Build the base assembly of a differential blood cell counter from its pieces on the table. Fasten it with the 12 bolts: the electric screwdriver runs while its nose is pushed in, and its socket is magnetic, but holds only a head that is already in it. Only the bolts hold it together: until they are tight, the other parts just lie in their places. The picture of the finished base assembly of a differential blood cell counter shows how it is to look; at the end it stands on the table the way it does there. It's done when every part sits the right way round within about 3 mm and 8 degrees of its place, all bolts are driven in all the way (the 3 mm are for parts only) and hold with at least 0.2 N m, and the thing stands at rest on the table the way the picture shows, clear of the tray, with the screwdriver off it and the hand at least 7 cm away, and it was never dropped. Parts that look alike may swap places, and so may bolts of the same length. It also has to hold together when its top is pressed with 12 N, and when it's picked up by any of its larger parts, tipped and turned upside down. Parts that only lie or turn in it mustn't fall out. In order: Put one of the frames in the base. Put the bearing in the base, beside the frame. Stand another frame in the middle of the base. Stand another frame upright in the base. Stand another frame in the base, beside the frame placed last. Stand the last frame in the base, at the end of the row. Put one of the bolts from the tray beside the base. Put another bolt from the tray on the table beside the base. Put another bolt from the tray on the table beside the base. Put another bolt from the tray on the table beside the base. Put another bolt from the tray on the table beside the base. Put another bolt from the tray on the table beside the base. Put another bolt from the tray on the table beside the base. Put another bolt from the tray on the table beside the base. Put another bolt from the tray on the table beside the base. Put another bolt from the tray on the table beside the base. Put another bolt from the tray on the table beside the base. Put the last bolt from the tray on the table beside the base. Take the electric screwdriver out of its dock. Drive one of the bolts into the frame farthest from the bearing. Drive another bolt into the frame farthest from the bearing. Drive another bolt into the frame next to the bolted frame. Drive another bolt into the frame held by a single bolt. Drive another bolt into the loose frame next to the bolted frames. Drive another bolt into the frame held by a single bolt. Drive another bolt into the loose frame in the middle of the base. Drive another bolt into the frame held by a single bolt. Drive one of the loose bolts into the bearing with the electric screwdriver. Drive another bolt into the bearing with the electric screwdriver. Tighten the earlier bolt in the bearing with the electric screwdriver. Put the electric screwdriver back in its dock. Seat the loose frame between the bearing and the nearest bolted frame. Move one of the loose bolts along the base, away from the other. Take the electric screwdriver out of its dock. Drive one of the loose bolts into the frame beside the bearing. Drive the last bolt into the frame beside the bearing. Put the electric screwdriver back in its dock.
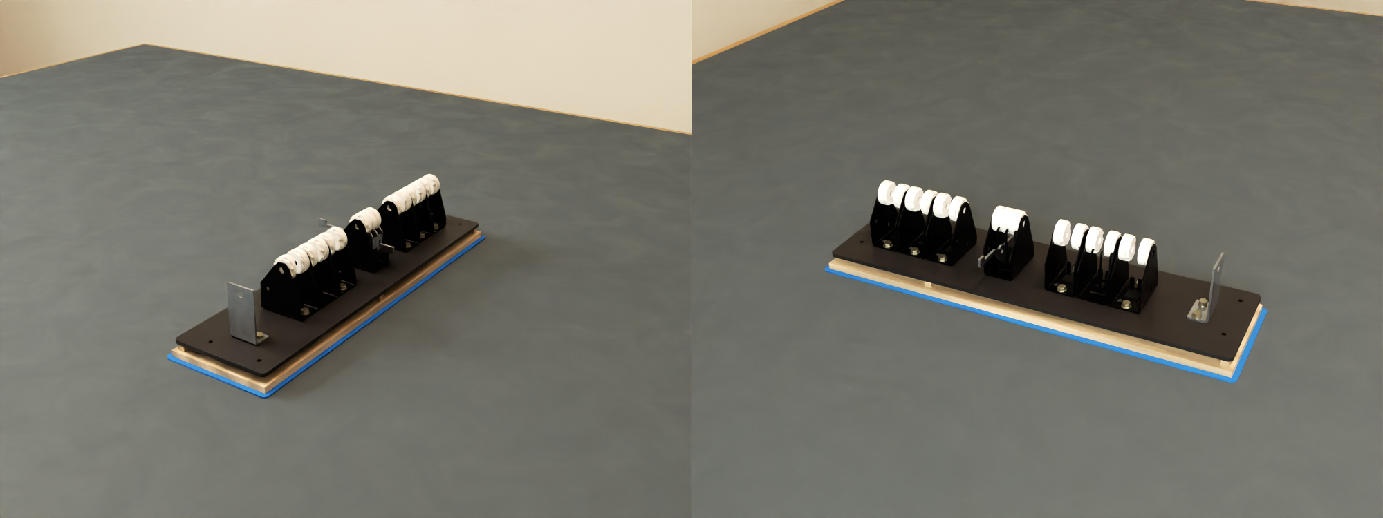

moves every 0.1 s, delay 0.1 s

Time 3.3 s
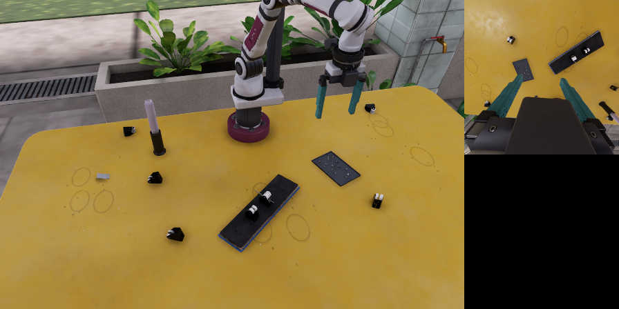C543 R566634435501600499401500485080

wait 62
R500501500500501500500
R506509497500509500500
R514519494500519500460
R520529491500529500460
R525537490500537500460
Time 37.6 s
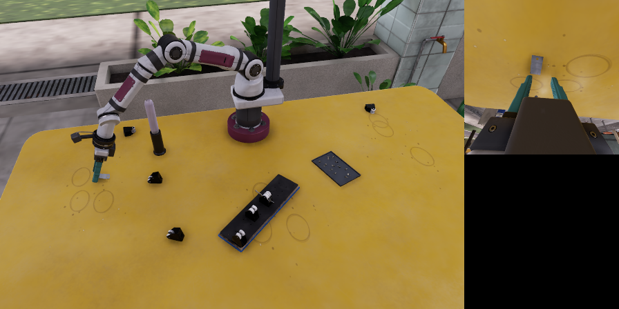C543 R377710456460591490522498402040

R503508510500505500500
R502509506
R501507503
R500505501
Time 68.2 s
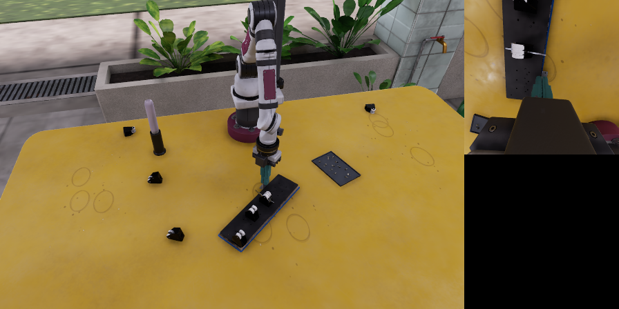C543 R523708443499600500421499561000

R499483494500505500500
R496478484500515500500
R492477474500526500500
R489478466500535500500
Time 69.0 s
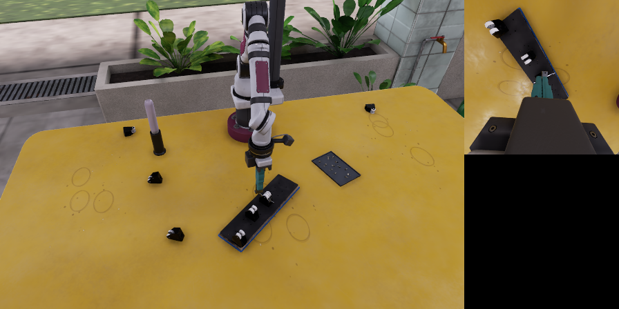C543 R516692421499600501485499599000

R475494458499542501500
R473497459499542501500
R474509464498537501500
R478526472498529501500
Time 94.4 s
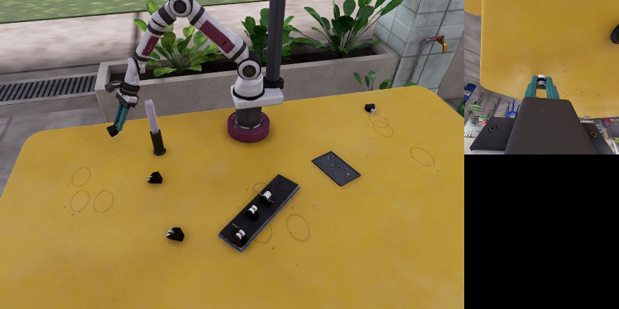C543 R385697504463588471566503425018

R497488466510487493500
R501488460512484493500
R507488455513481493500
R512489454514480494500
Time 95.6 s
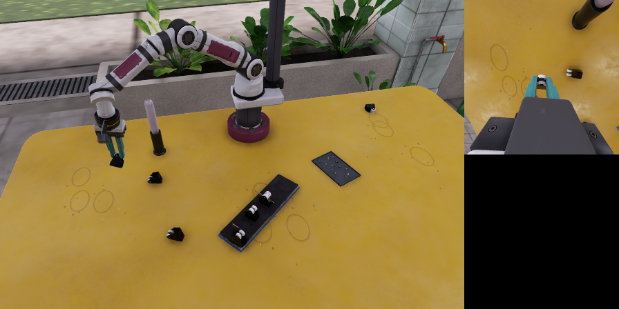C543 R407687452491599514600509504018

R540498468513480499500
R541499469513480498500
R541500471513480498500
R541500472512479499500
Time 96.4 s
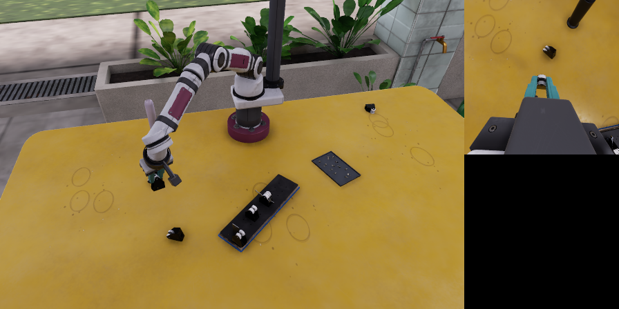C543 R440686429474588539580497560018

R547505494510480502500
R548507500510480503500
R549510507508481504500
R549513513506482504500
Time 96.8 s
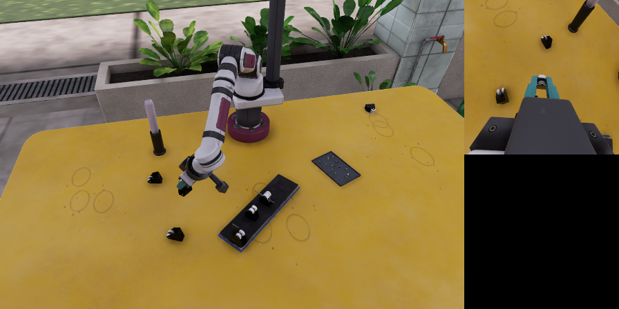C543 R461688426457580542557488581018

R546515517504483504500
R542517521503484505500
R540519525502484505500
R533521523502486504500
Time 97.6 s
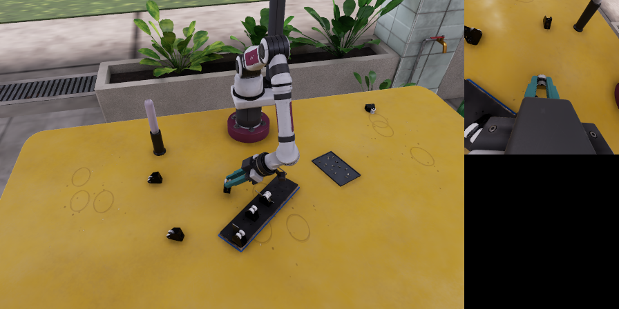C543 R491703440430568523519486597018

R499508500500500500500
R499505499
R500503499
R500503499
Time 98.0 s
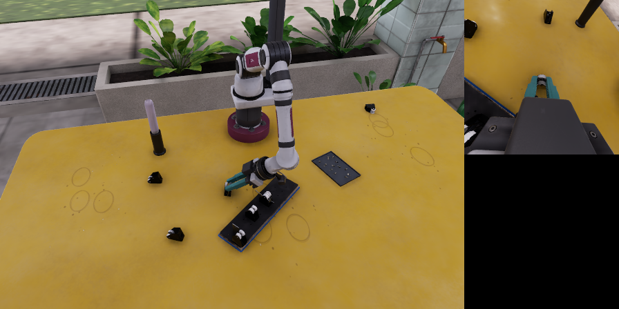C543 R491707441431568524519485597018

R499503499
hold
hold
hold
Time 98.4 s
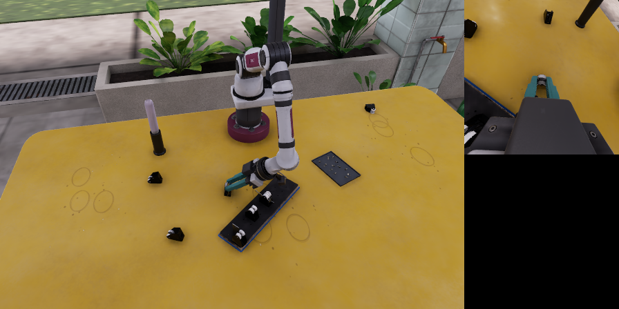C543 R491707441431568524519485597018

hold
hold
R499503499499500499524
hold
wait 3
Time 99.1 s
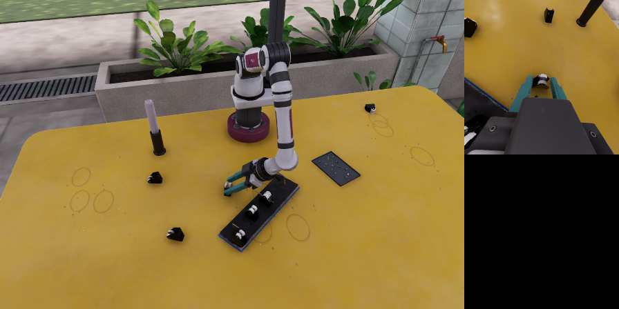C543 R491708440431568524519486597042

hold
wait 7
R500497500
R501492500
R500487500
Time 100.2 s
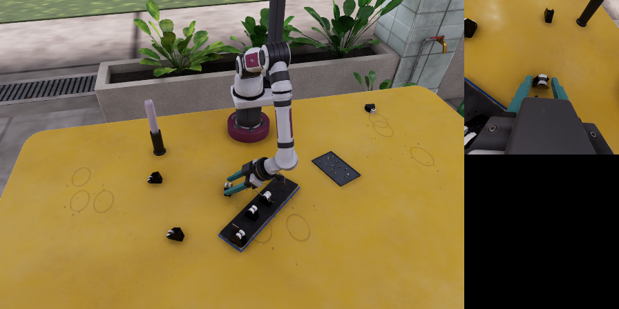C543 R491708440431569523519486597042

R499484499
R499486499498500495500
R500490500495501486500
R500496500491502476500
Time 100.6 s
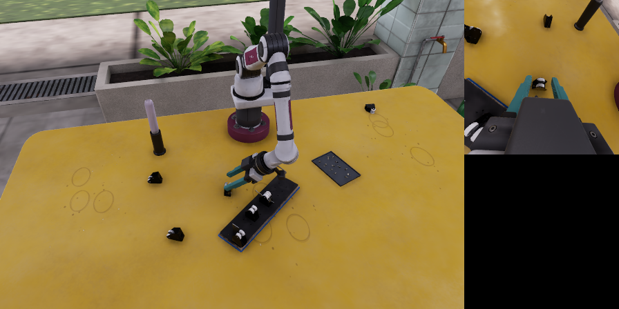C543 R491701440436573522518487598042

R501502500488503468490
R502504500488503466500
R501503500489502468500
R500502499491502475500
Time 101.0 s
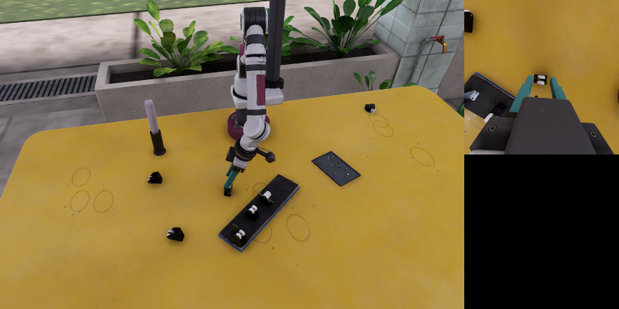C543 R492702440471595511518494598032

R500502498494502483500
R501502498497501490500
hold
R500500500
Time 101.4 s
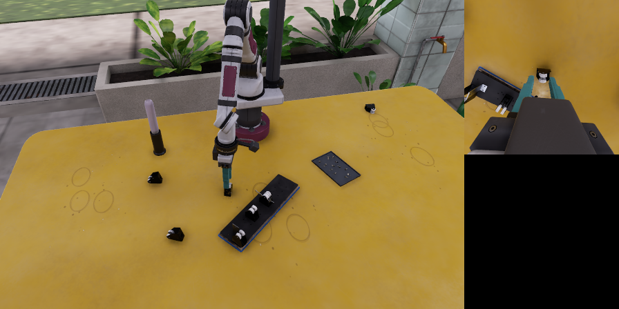C543 R492703439499600501519499598032

R500500501500500500500
hold
hold
hold
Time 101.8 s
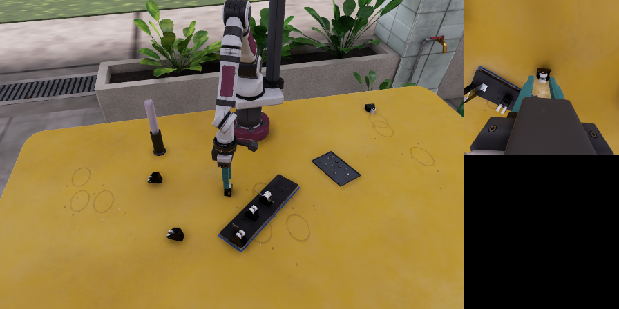C543 R492703439499600501519499598032

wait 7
R500504501500501500500
R500509503
R501510502500501500500
R501509500
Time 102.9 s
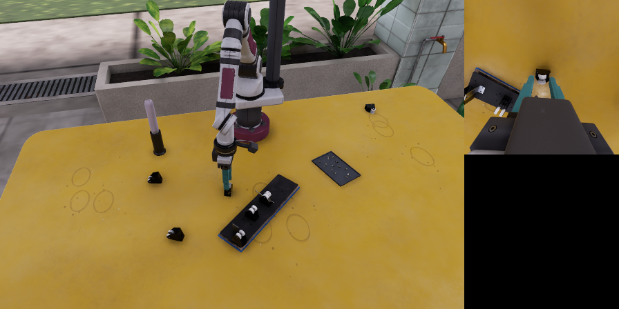C543 R492706440499600501520499598032

R500507499
R500505500
R501503500
hold
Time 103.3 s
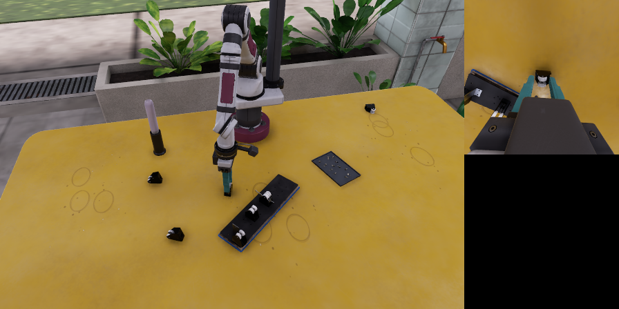C543 R493709440499600501520499598032

R500501500
R500501501500500500468
hold
hold
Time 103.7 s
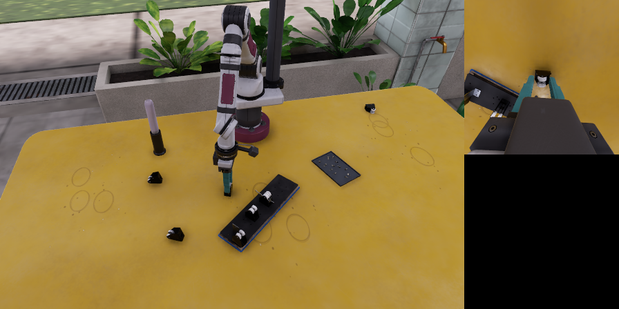C543 R493709440499600501520499598031

hold
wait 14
R500499500
R499495500
R499490499
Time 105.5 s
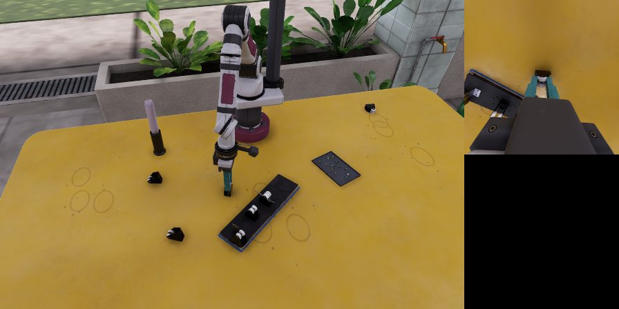C543 R493709440499600501520499598018

R500487500
R501484500500499500500
R504479496500493500500
R509475489500486500500
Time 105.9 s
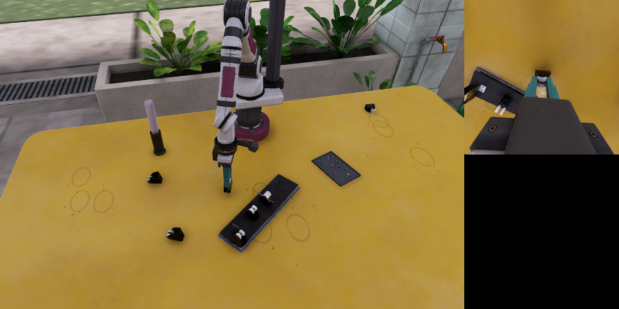C543 R493702440499600501518500598018

R516474480500476500500
R523475473501467499500
R527479471500463499500
R529484472500462499500
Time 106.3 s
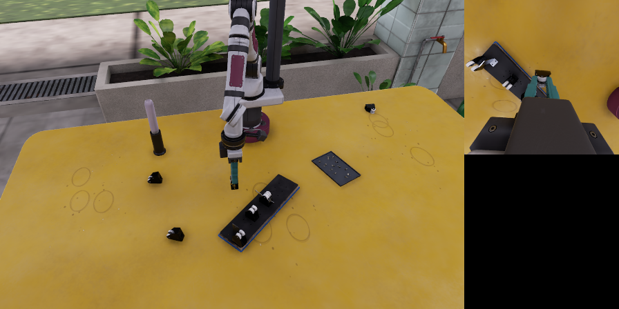C543 R499692432499600501485499599018

R531492473500462499500
R530501474499464499500
R523519481499474499500
R514535490499485499500
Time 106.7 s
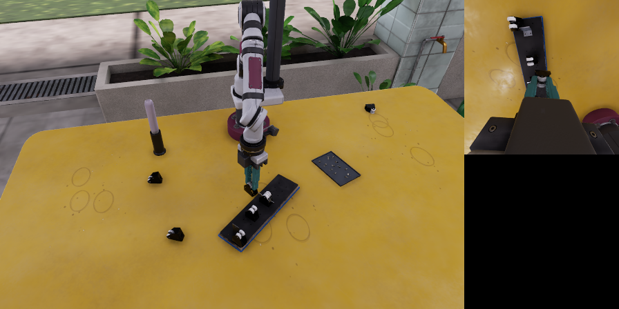C543 R512688420499600501435499576018

R507535496499493499500
R502527499
R500515500
hold
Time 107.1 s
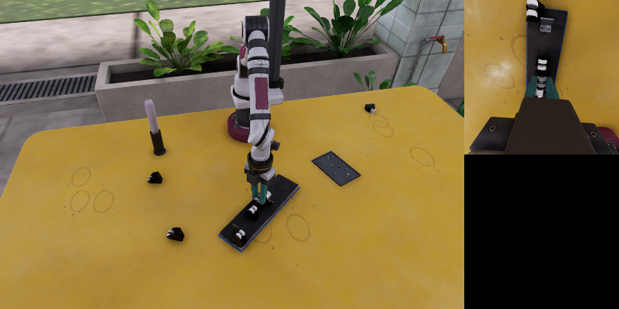C543 R516702417500600500425500566018

hold
hold
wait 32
R499502498
R498505496
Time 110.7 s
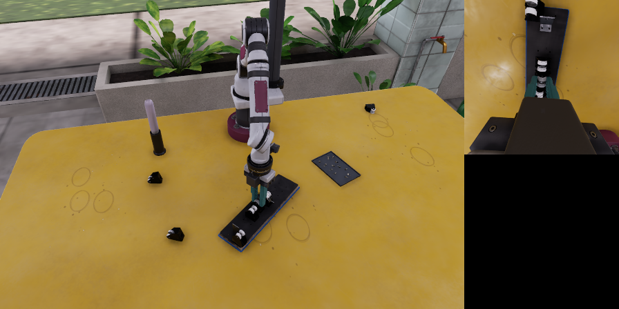C543 R516703417500600500425500566018

R498505497
R499503498
R500503499
R500503499
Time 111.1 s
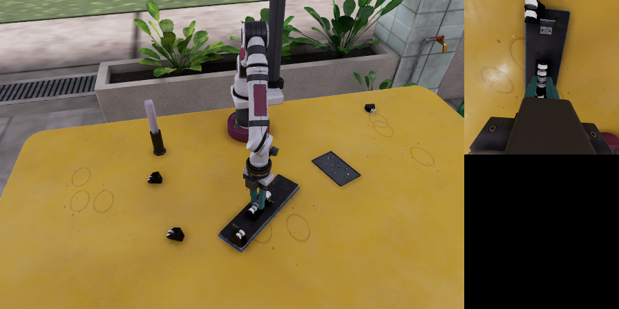C543 R516705416500600500425500566018

hold
R501501500
hold
hold
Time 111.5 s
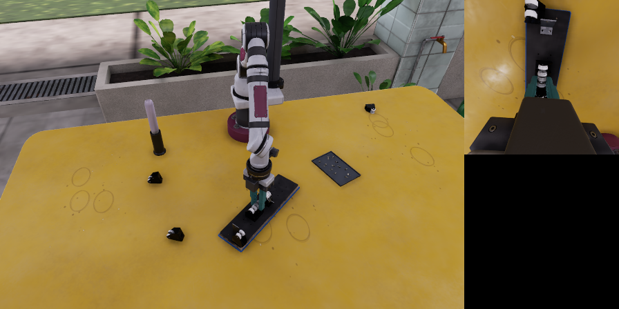C543 R516705416500600500425500566018

hold
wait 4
R500500500500500499515
R500500500500500499511
R500500500500500500500
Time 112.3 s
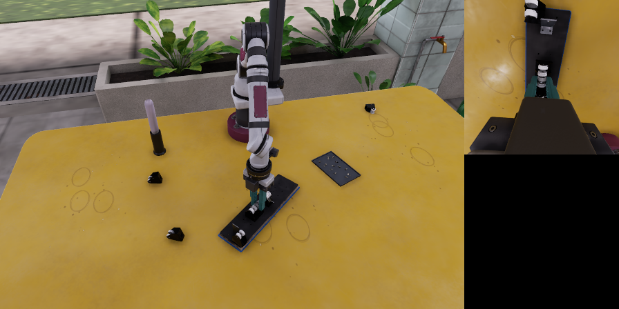C543 R516705416500600500425500566022

hold
R500498500
R501493500
R501488500
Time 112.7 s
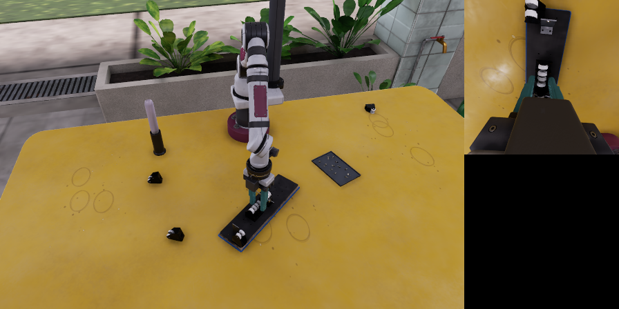C543 R516705416500600500425500566029

R500485500
R499487500
R499494500
hold
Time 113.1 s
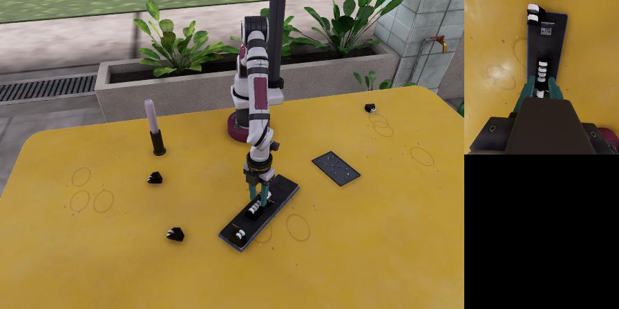C543 R516699416500600500425500566029

R500500500
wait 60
R510499499500494500500
R524497498500486499513
R538496499500477498500
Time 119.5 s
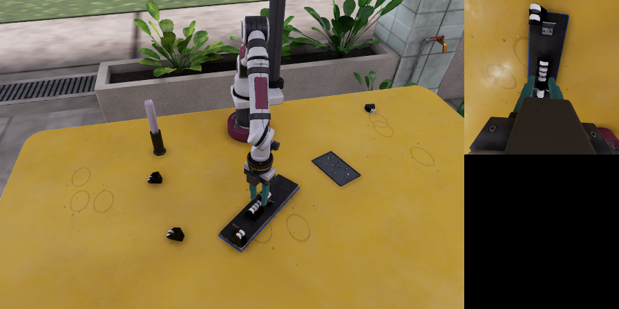C543 R518699416500600500422500563029

R547495501500470498500
R552495504500468498500
R554496505500467497500
R554496507500467497500
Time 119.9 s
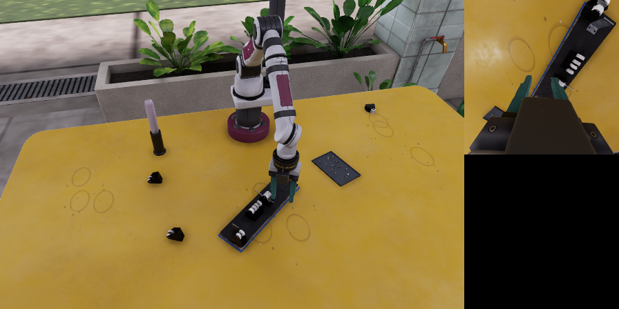C543 R540697417502600500402502521042

R554495509500467497500
R553497513501467497500
R552499516501467496500
R551500519500468496500
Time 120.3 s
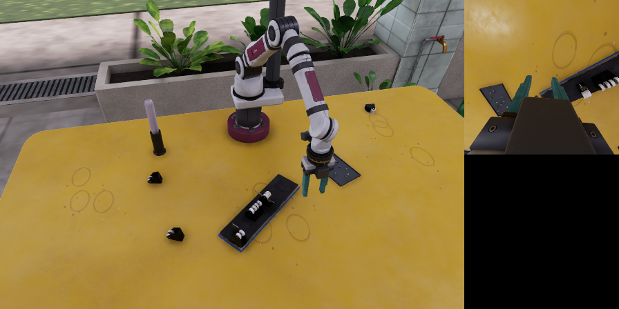C543 R560695421504600502403505477042

R550499521500468496500
R550499524500468496500
R550500527500468497500
R549501531500468497500
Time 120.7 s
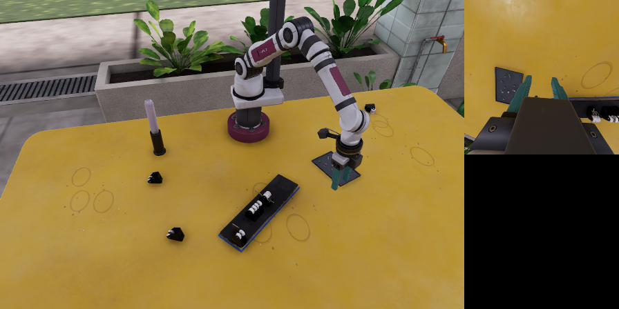C543 R582695430507600505425509434042

R545503534501469496500
R542503537501469496500
R541500538501469496500
R540498538501469496500
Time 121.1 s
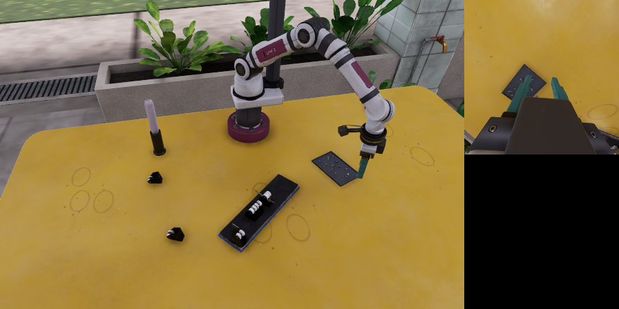C543 R602696445507599509464511407042

R539497537501470496500
R537497540501470496500
R534498543501470496500
R532500545501470496500
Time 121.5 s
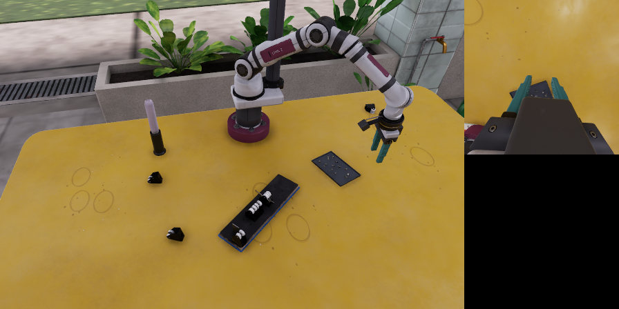C543 R619694463507599513510512401042

R530502547502471496500
R528502548502471496500
R526503548502471496500
R523503549502471496500
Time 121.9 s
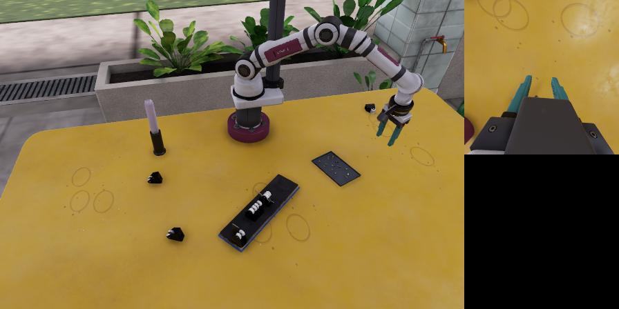C543 R632695483505598517553512416042

R519504550502471496500
R516504551502472496500
R515504553502472495500
R512504555502472496500
